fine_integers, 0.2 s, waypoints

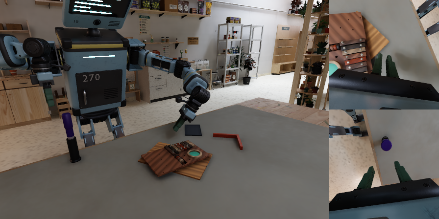R 351 -275 283, 0 0 -100, 100 7 0, 55. L 517 233 87, -28 -52 -81, -88 47 0, 12. Base. Camera 1211 -279 472, -80 51 -31, 55 83 -3
35086,-27533,28303,21462,22940,-70,5520,51709,23251,8716,13151,-21999,4306,1220,0,0,0

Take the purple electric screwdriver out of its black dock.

36065,-23573,27508,20238,23964,7,5520,51735,23255,8655,13187,-22068,4229,1220,49,-1,0
